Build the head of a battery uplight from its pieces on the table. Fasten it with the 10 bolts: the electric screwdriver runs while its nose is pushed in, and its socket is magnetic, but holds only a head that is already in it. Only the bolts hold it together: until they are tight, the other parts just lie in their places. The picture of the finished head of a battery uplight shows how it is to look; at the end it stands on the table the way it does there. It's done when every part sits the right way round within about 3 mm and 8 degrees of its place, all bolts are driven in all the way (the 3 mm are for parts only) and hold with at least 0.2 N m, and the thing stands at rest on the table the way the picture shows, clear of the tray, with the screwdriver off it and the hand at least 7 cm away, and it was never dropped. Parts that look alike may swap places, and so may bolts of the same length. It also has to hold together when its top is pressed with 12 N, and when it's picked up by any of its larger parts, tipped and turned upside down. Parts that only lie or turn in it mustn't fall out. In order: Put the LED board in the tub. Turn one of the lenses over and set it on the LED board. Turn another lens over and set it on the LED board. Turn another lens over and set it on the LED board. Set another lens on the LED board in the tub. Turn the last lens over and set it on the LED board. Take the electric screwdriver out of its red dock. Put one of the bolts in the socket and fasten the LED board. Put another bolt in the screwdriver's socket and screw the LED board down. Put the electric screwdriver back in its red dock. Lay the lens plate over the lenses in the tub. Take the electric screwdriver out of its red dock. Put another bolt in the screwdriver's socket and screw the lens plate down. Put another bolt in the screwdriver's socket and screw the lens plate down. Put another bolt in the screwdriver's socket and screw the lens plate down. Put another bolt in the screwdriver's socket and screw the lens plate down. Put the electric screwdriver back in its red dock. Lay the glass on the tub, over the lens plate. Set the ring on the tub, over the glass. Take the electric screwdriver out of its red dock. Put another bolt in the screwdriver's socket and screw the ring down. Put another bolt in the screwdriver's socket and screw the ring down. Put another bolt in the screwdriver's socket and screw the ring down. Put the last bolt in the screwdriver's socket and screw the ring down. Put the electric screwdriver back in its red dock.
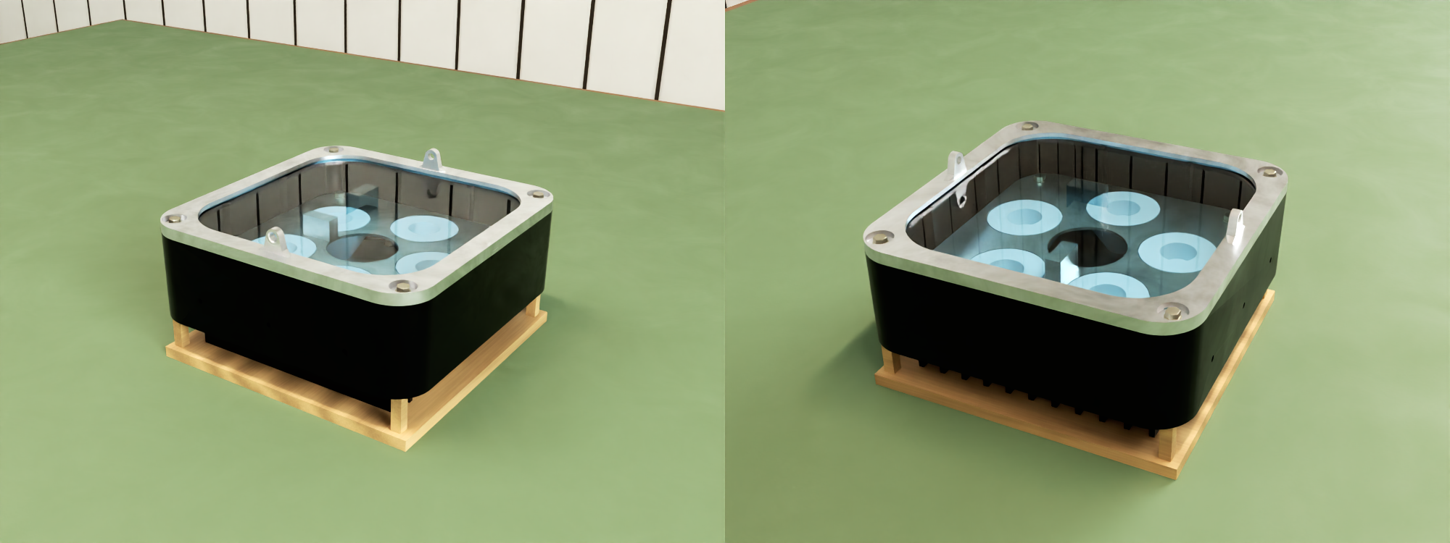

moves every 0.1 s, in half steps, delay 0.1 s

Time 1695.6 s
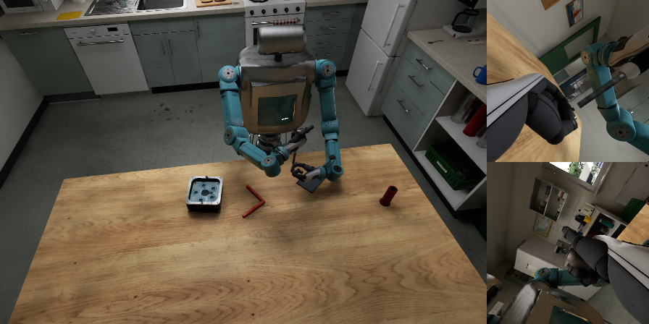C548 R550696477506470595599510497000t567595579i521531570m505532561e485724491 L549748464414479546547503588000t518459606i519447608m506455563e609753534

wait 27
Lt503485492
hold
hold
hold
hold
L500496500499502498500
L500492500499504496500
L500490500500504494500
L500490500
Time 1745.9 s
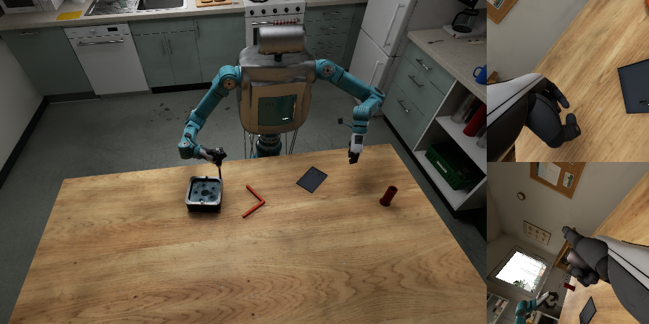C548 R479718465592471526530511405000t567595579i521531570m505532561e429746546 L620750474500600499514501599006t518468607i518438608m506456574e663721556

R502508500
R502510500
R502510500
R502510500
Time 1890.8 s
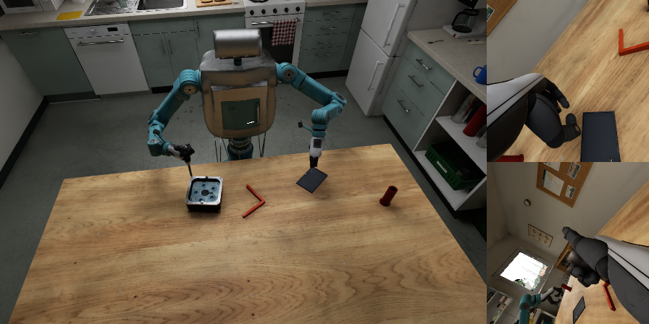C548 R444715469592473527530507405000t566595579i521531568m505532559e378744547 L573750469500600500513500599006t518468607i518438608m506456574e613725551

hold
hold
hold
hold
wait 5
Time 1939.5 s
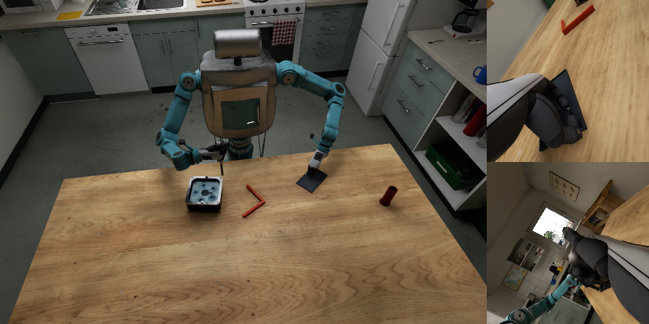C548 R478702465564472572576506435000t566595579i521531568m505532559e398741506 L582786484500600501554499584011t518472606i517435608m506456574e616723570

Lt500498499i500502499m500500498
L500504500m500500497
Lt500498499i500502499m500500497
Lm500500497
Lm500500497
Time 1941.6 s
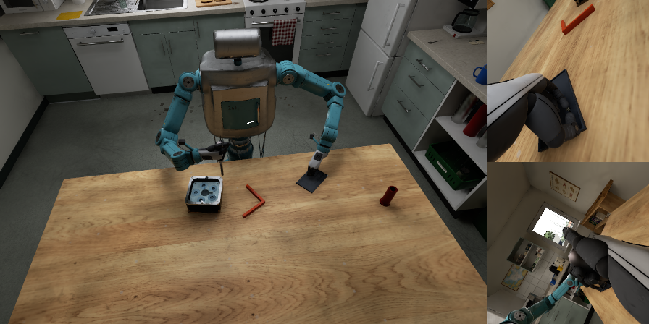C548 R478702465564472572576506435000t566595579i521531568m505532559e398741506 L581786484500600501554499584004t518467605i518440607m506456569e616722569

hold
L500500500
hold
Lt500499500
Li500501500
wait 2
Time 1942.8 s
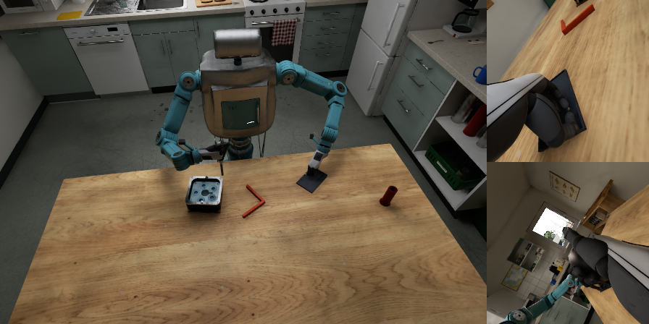C548 R478702465564472572576506435000t566595579i521531568m505532559e398741506 L581786484500600501554499584002t518465606i518441606m506456569e617721569

L505494489
L508494485i500501500
L508494484
L508496484t500499500
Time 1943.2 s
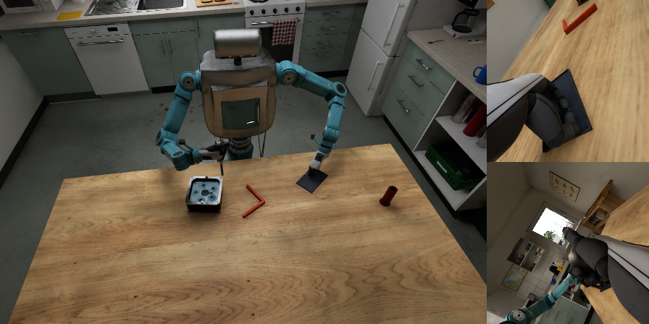C548 R478702465564472572576506435000t566595579i521531568m505532559e398741506 L583785482500600501554499584002t518465606i518441607m506456569e616722567

L506500485i500501500
L497500505
Lt500499500
L499500506i500501500
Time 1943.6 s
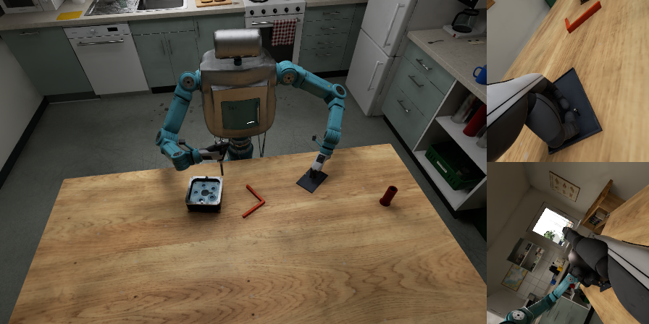C548 R478702465564472572576507435000t566595579i521531568m505532559e398741506 L583785480500600501554499584001t518465606i518442607m506456569e616723566

hold
hold
Lt500499500i500501500
hold
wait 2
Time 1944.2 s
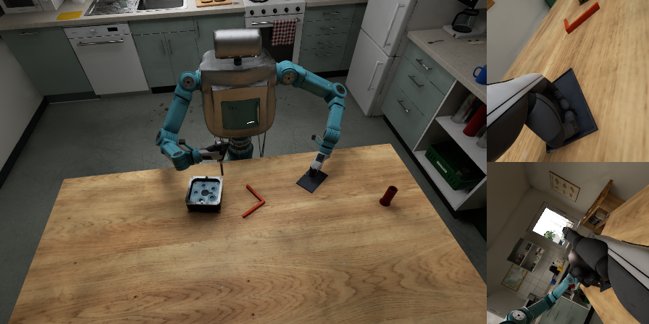C548 R478702465564472572576507435000t566595579i521531568m505532559e398741506 L583785481500600501554499584000t518463606i519443607m507456569e616722567

Lm500500501
hold
hold
Lm500500501
hold
Lm500500501
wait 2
Lt500501500i500499500m500500501
Lt500503501i500497501m500500502
Lt500506501i499494501
Lt500506502i499494501m500500502
Lt500504500m500500502
hold
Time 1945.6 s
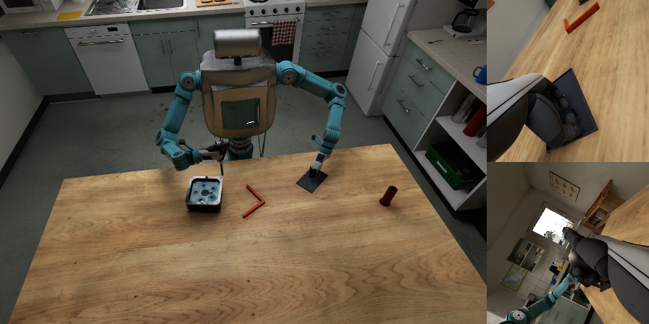C548 R478702465564472572576507435000t566595579i521531568m505532559e398741506 L583785481500600501554499584006t518468607i518438608m507456572e616722567

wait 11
L500498500t500501500
L500494500
L500488502t500502500i500498500
L500478502
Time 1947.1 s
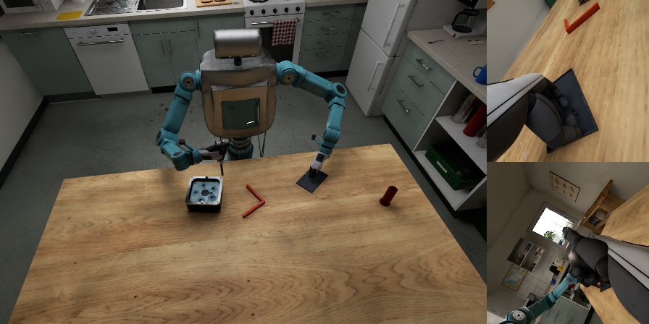C548 R478702465564472572576507435000t566595579i521531568m505532559e398741506 L583784481500600501554499584009t518470606i518436608m507456574e616722567

L500470500
L500470500
L500480500
L500490500
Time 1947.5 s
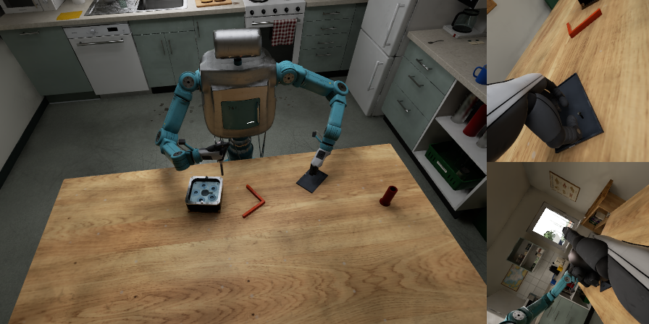C548 R478702465564472572576506435000t566595579i521531568m505532559e398741506 L583779481500600501554499584011t518472606i518434608m507456574e618719567

hold
hold
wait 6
L500496500
L498486500
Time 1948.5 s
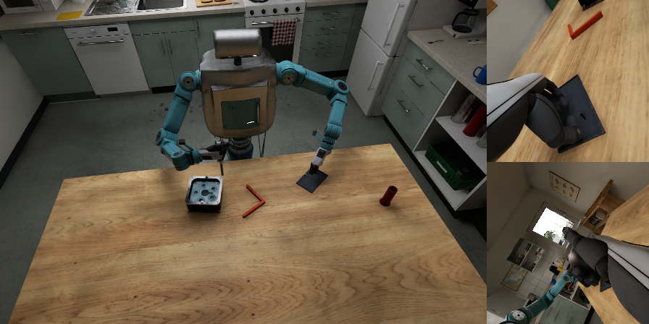C548 R478702465564472572576507435000t566595579i521531568m505532559e398741506 L583778481500600501554499584011t518472606i518434608m507456574e618718567

L497470497500496500500
L494450490500490500500
L487436480500480500500
L477432469500470500500
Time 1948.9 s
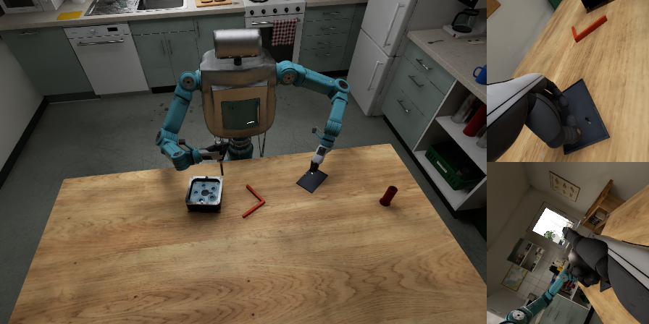C548 R478702465564472572576506435000t566595579i521531568m505532559e398741506 L582771480500600501551499586011t518472606i518434608m507456574e619715566

L470432463498464501500
L468434463498462501500
L470442465498464500500
L478458474498472500500
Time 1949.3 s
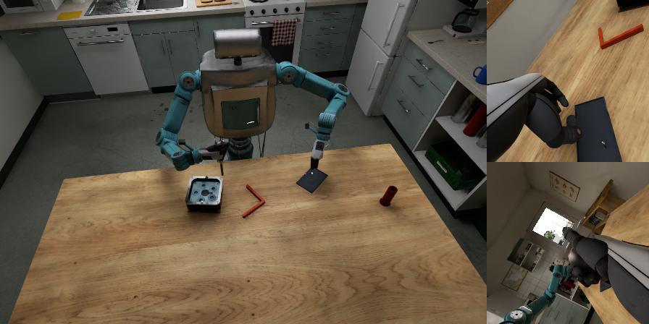C548 R478702465564472572576506435000t566595579i521531568m505532559e398741506 L576756472499600500528500596011t518472606i518434608m507456574e617719558

L487476484500484500500
L495490495500494500500
L499496498500498500500
L500500500
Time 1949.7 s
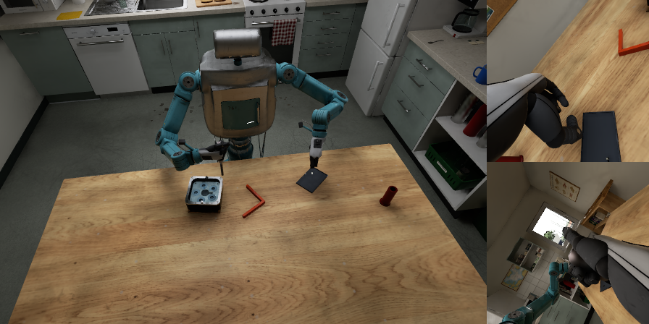C548 R478702465564472572576506435000t566595579i521531568m505532559e398741506 L573750468500600500514500599011t518472606i518434608m507456574e614723551

hold
hold
hold
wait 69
L501502502500498500500t500499500i500501499
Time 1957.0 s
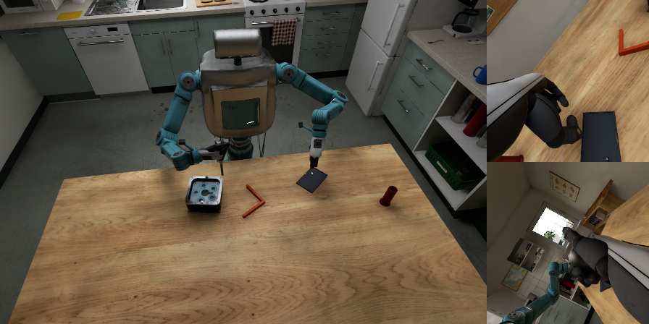C548 R478702465564472572576507435000t566595579i521531568m505532559e398741506 L573750468500600500514500599011t518472606i518434608m507456574e614723551

L503508505500490502500
L508516510501478504500
L514526518502462507500t500497499i500503499m500500499
L517534523502452507500t500495498i501505498m500500497
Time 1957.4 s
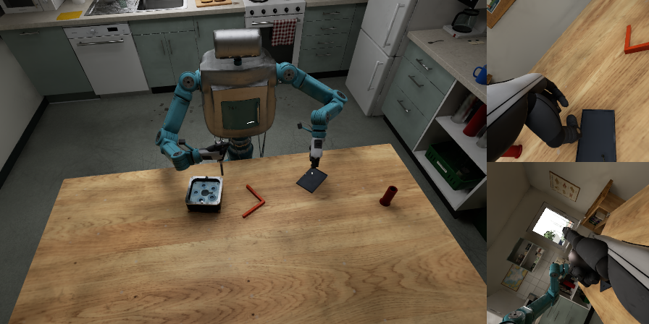C548 R478702465564472572576507435000t566595579i521531568m505532559e398741506 L574753470497600500502500600010t518471606i518435607m507456574e614724553

L518538527502446509500t500493498i501507498
L517540529502444509500t500496499i501504499m500500497
L519542530500444508500t500497500i500503500m500500497
L518542527500444508500t500504502i499497502m500500503
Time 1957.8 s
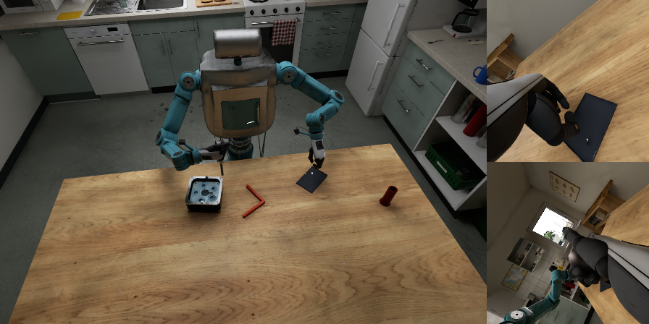C548 R478702465564472572576507435000t566595579i521531568m505532559e398741506 L578761476491600499462497592001t518464604i519441605m507456570e613728559

L515542529498444510500t500504502m500501504
L515540529496446509500
L518540527496446507500m499500502
L514540524499452506500
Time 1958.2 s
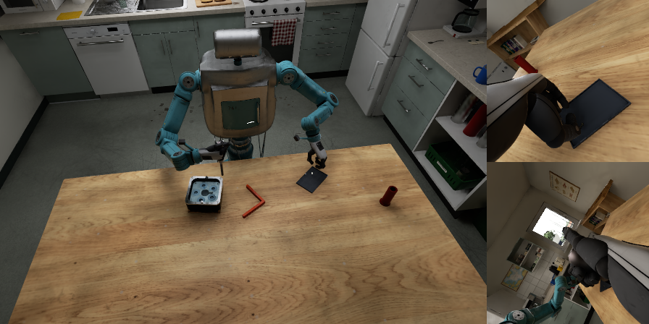C548 R478702465564472572576507435000t566595579i521531568m505532559e398741506 L582770481485598491428495569005t518468606i518438607m507457573e608735565

L508540518499464504500m500499501
L504534509498478501500
L501524504
L500512502500498500500
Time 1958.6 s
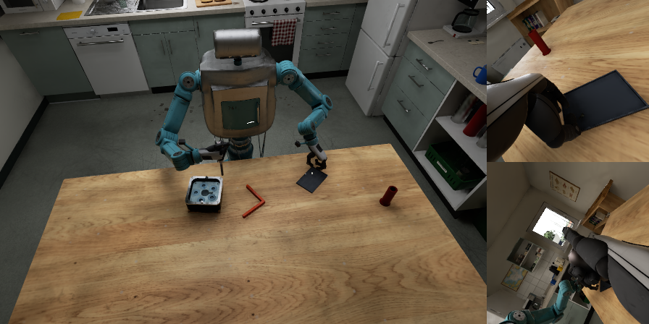C548 R478702465564472572576507435000t566595579i521531568m505532559e398741506 L584778484485598487414493550006t518468607i518438608m506457574e603741568

L498504500
L498502500
hold
hold
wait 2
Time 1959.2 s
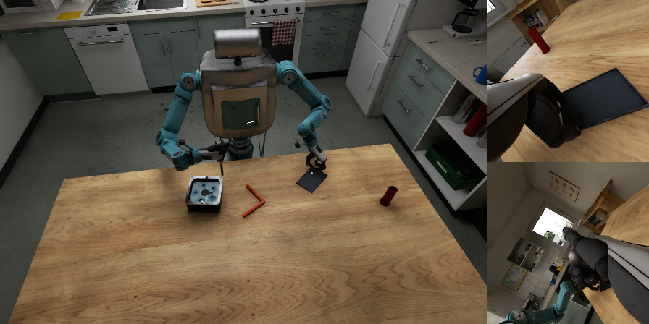C548 R478702465564472572576507435000t566595579i521531568m505532559e398741506 L583779484485598487414493550006t518468607i518438607m507456574e602742569

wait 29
L500502498
L499508498
L497514497
L495520495
L497524495
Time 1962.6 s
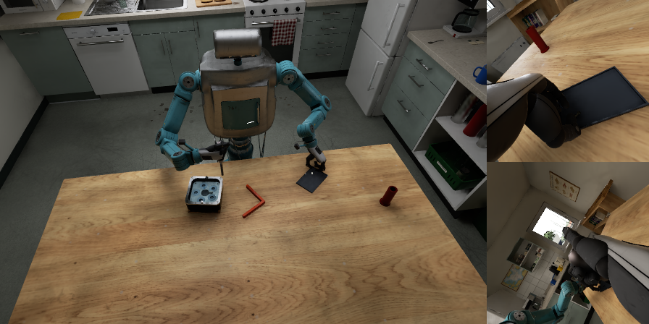C548 R478702465564472572576506435000t566595579i521531568m505532559e398741506 L583781484485598487414493550006t518468607i518438608m506456574e601742569

L497522497
L498518500
L498510500
hold
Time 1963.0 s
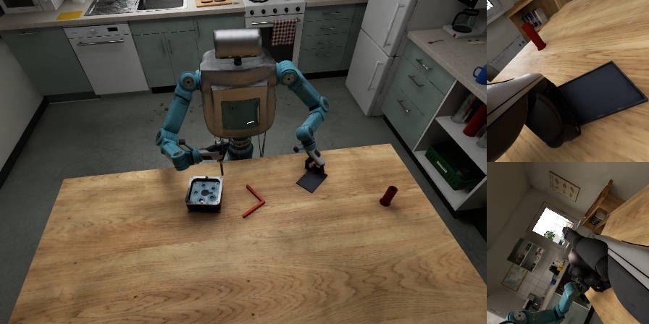C548 R478702465564472572576507435000t566595579i521531568m505532559e398741506 L582785483485598487414493550006t518468607i518438608m506456574e600744569

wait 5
L500502500
hold
L500502500
hold
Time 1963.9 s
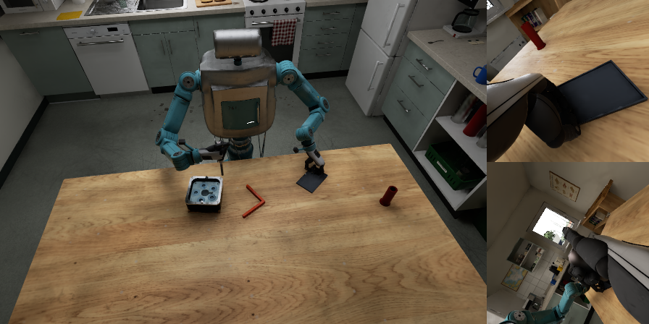C548 R478702465564472572576506435000t566595579i521531568m505532559e398741506 L582786483485598487414493550005t518468606i518438607m507456574e599744569

L500502500t500499500
Lt500497499i500502499m500500499
L500504500t500495498i501504499m500500497
L500502500
Lm500500497
Li500501500m500500497
Lt500499500i500501500m500500497
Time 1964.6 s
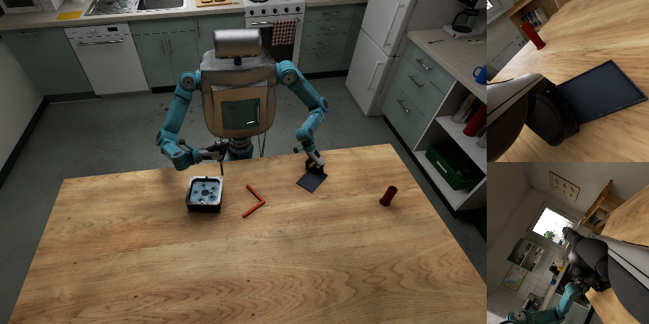C548 R478702465564472572576507435000t566595579i521531568m505532559e398741506 L582786483485598487414493550000t518463605i519442606m507456571e599744569

Lt500499500i500502500m500500497
Lt500498500m500500497
Li500502500m500500497
Lt500498500m500500497
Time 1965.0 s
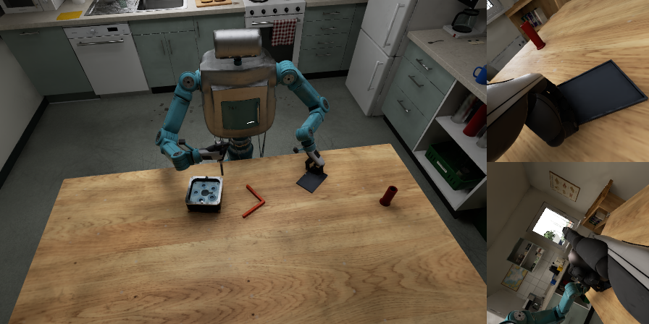C548 R478702465564472572576506435000t566595579i521531568m505532559e398741506 L582786483485598487414493550000t518462605i519444606m507456567e599744569

Lt500498500i500502500m500500497
Lm500499498
Lt500498500i500502500m500499498
hold
